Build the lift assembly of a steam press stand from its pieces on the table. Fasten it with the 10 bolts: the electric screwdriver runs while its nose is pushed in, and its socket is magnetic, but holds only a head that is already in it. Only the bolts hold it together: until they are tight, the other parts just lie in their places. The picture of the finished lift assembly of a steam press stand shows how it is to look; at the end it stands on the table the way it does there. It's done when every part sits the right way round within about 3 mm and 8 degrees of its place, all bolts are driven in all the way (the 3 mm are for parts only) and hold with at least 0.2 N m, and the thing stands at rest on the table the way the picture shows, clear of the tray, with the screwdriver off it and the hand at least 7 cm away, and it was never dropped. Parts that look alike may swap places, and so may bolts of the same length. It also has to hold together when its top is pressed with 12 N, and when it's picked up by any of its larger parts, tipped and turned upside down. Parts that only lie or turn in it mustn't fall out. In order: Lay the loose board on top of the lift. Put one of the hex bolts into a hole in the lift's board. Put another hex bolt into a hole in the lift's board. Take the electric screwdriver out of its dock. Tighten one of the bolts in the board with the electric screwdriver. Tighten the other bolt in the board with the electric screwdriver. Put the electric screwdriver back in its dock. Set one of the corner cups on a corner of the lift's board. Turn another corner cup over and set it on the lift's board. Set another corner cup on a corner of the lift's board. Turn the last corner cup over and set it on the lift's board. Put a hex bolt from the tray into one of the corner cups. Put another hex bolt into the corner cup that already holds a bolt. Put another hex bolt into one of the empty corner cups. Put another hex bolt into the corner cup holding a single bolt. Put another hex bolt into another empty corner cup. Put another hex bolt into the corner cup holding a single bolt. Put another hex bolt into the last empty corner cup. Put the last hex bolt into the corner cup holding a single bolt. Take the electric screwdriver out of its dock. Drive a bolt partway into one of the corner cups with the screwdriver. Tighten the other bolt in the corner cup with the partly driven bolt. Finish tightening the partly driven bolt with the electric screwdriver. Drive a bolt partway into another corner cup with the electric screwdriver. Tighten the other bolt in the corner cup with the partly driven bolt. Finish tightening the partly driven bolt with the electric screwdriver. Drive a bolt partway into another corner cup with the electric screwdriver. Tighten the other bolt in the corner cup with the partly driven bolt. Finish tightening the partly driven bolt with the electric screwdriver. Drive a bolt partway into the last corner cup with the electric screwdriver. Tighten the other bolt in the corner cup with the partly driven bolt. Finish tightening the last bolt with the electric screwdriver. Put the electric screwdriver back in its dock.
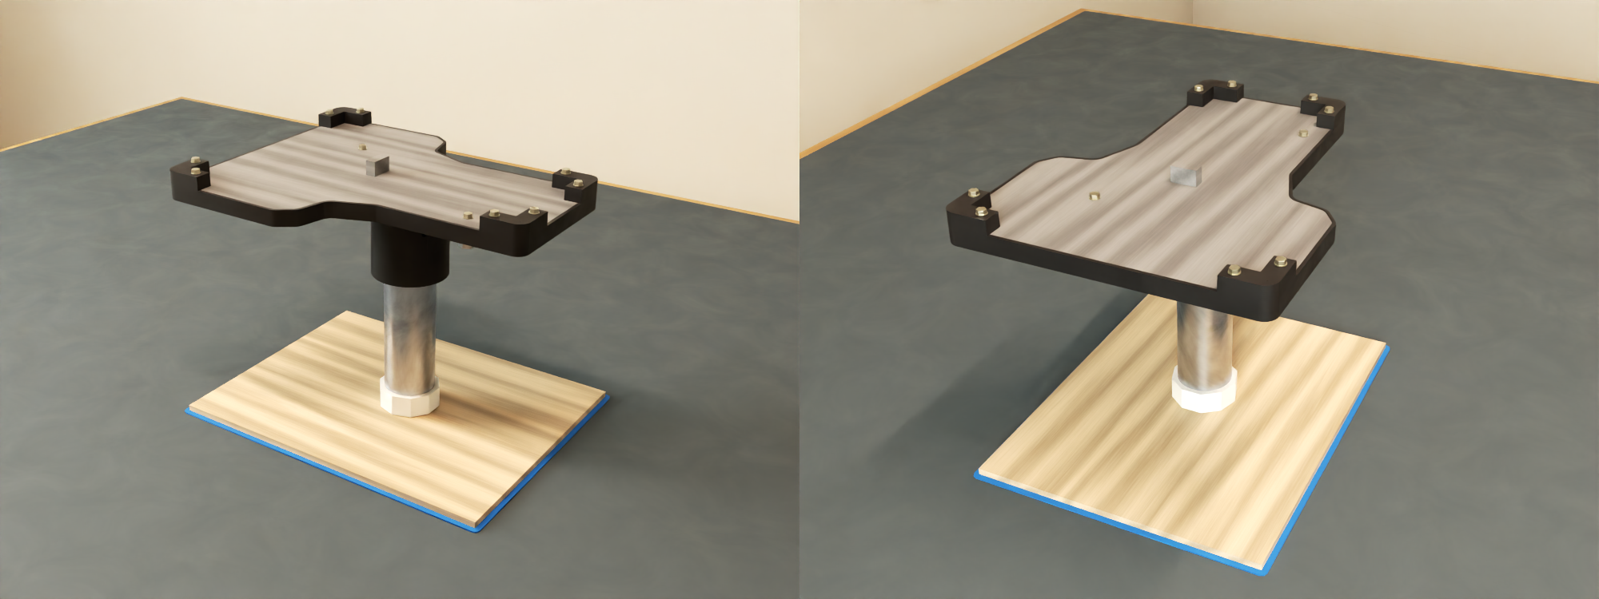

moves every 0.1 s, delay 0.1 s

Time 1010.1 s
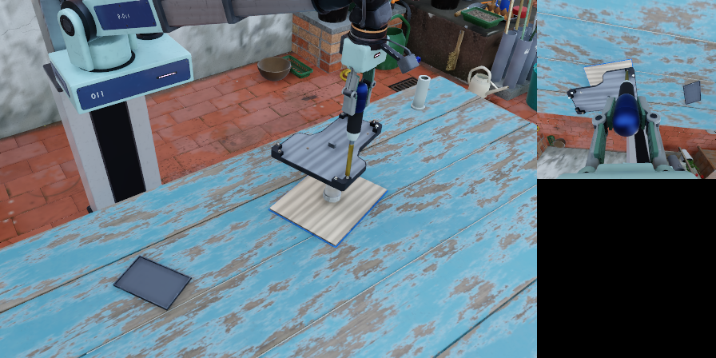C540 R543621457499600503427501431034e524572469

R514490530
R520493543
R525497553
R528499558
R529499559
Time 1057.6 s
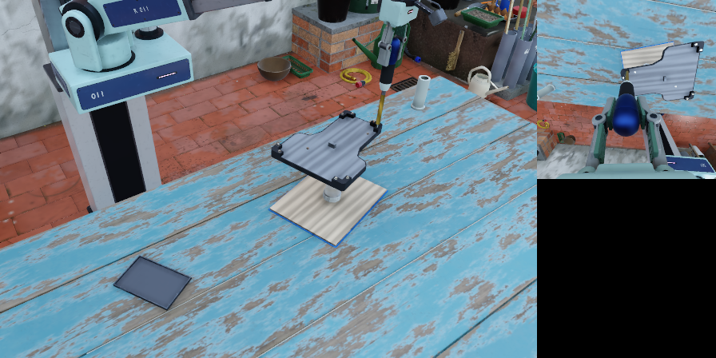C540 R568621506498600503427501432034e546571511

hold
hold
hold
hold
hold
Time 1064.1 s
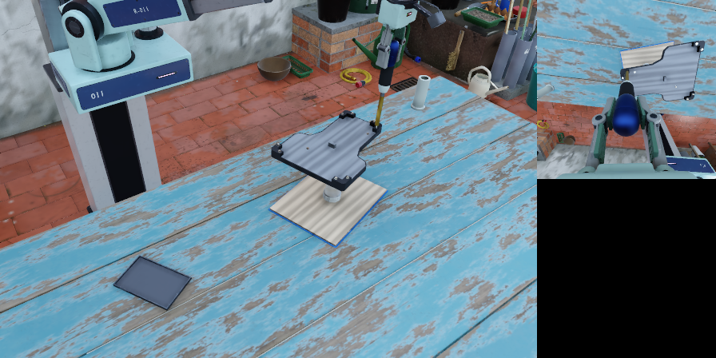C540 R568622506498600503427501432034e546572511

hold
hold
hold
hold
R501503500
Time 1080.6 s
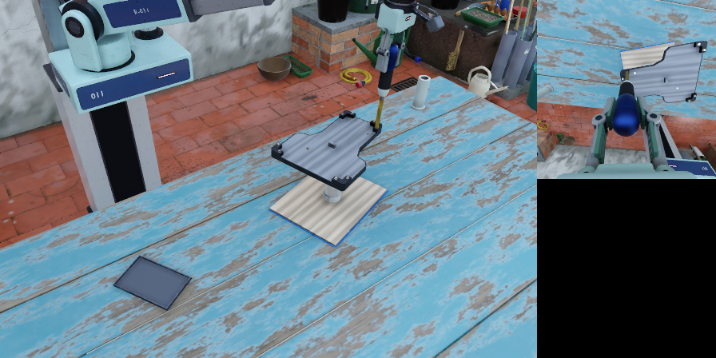C540 R568624505498600503427501432034e546574511

hold
R500502500
R500500500
R500497500
R500495500
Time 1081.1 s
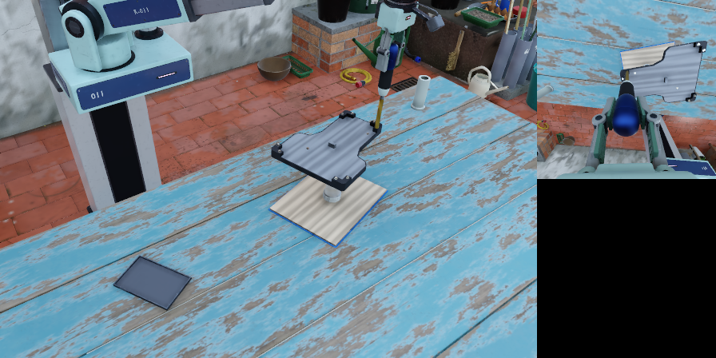C540 R568624506498600503427501432034e546574511

R500494500
R500493500
R500490503
R502490506
R502492511
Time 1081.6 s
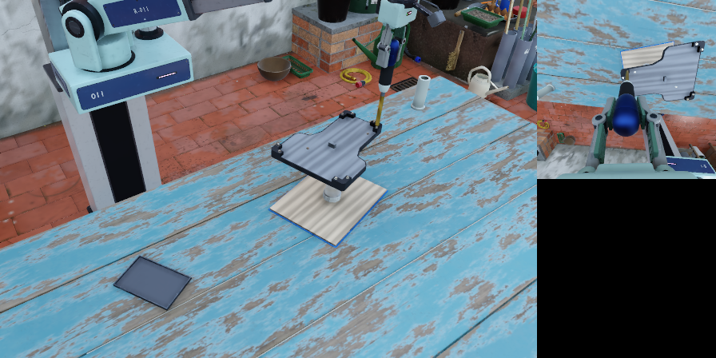C540 R568621506498600503427501432034e546572511

R502495513
R501498511
R500500506
R499500502500499499500
hold
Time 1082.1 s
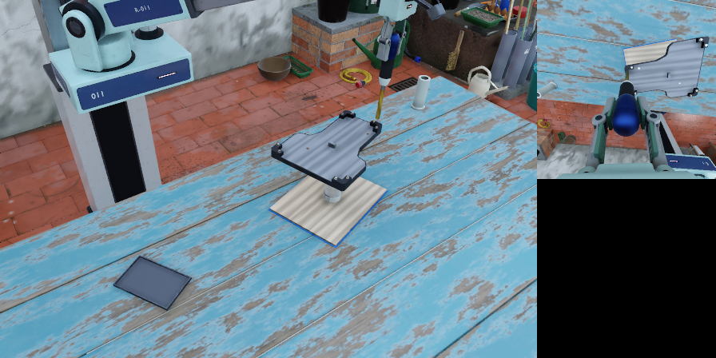C540 R569620510498600503427501432034e547570515

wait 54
R500500501
R499500501
R497501502
R496502503
R495503504
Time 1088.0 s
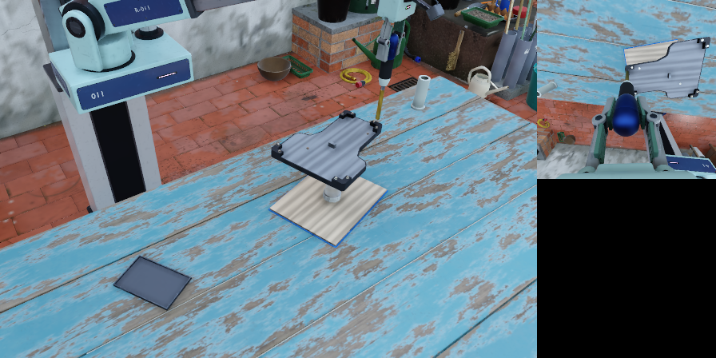C540 R568620511499600503427501431034e546570516

R496503503
R498502502
hold
R500500501
hold
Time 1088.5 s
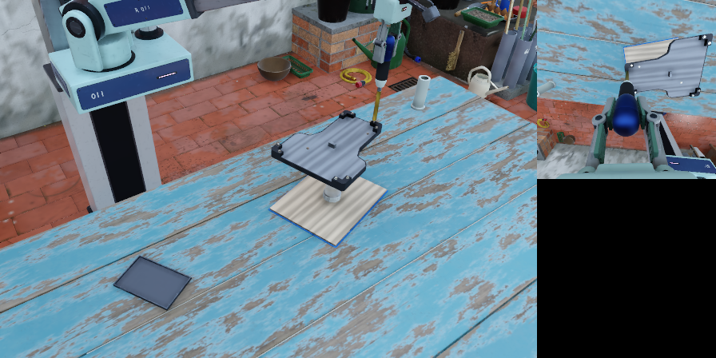C540 R567622512499600503427501431034e544572517

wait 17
R500500500
hold
R500501501
hold
R499502500
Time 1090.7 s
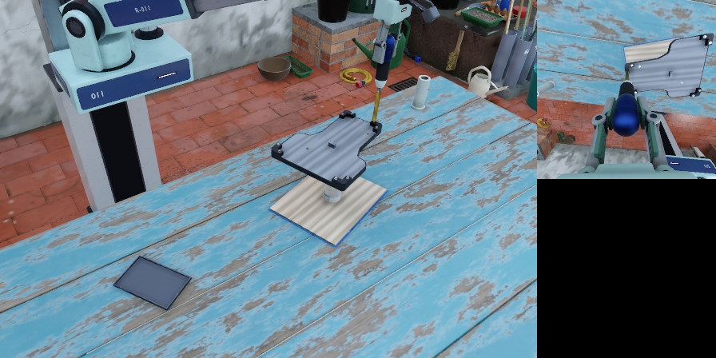C540 R567622512499600503427501431034e544572517

R500503499
hold
R500504500
hold
hold
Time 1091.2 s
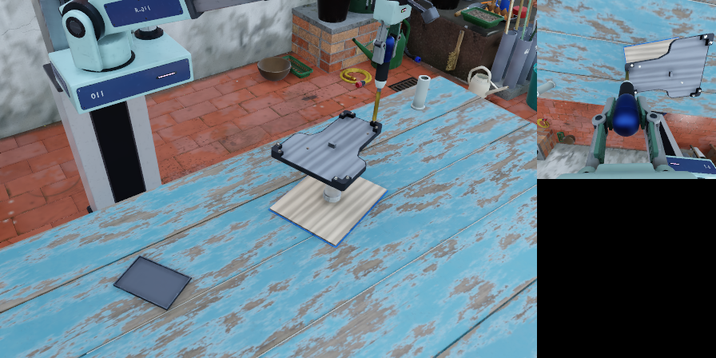C540 R567622512499600503427502431034e544572517

R500503500
hold
R500503499
hold
R501503499
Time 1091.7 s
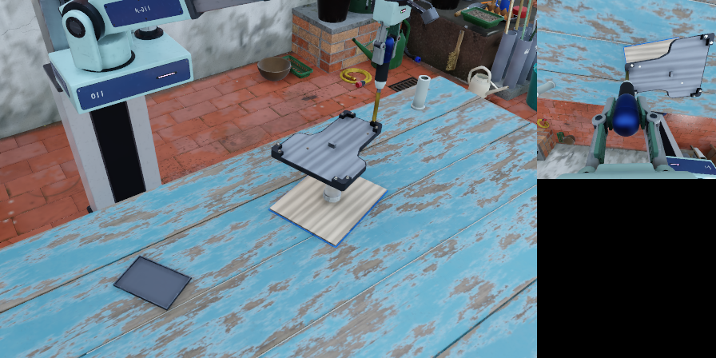C540 R567623512499600503427502431034e544573517

R501503499
hold
hold
R500503499
R500504500
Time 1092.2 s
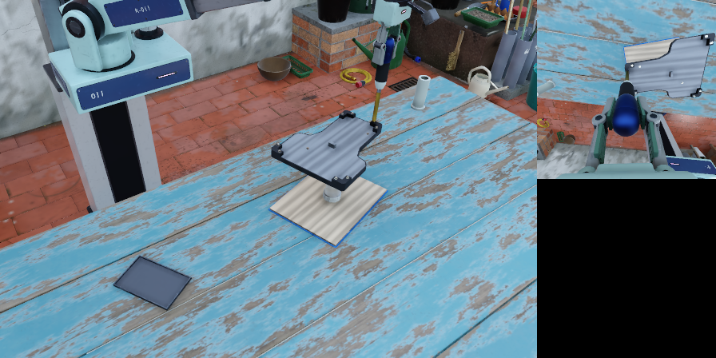C540 R567623512499600503427502431034e544573517

hold
hold
hold
hold
hold
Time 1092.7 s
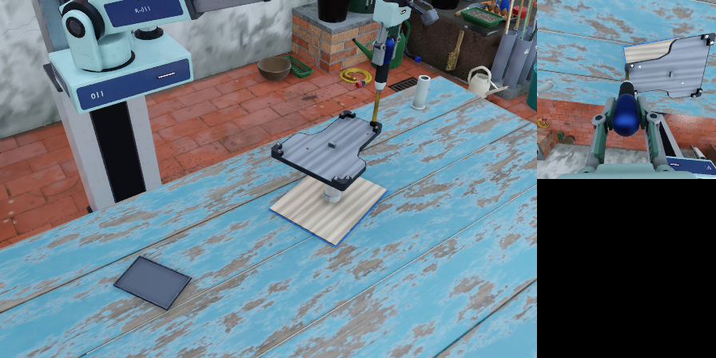C540 R567623512499600503427502431034e544573517

hold
hold
R500503499
hold
hold
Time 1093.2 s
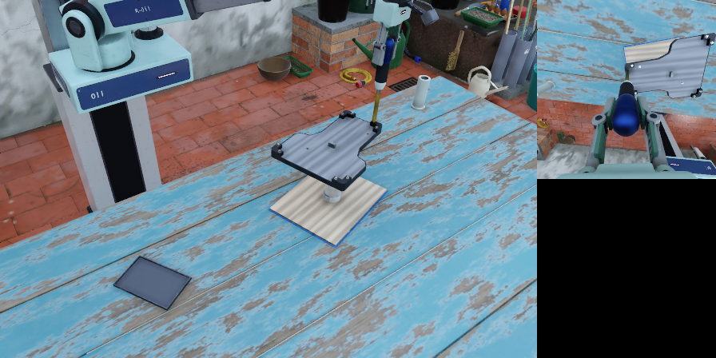C540 R567623512499600503427502431034e544573517

hold
R500503500
R500504501
R501504500
R501503500
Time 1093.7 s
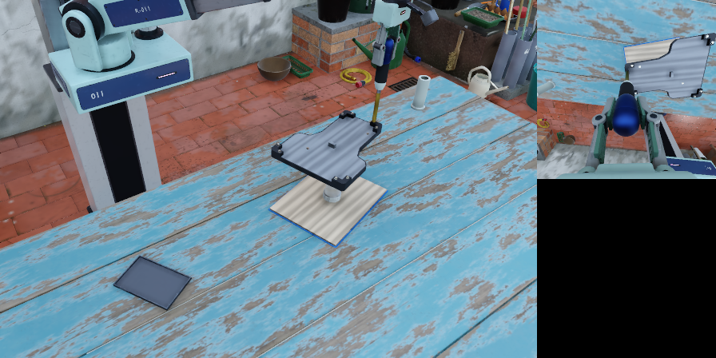C540 R567624512499600503427502431034e544574517

hold
hold
R501503500
hold
R501504500
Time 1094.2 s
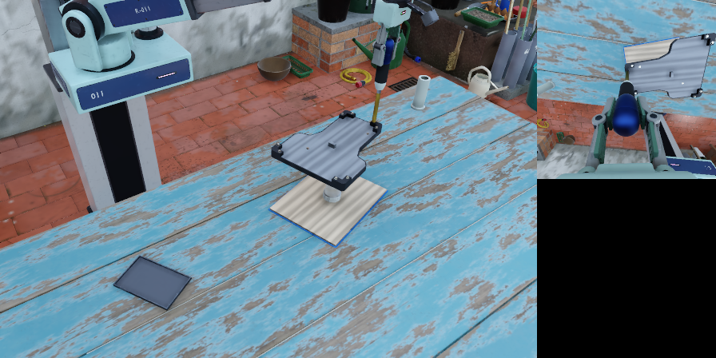C540 R567624512499600503427501431034e544574517

hold
hold
hold
hold
hold
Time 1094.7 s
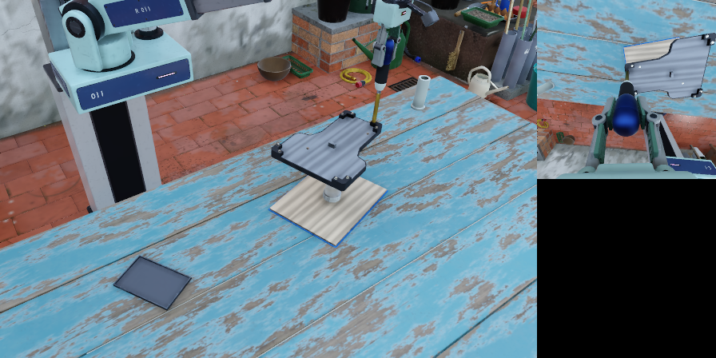C540 R567624512499600503427501431034e545574517

hold
hold
hold
hold
hold
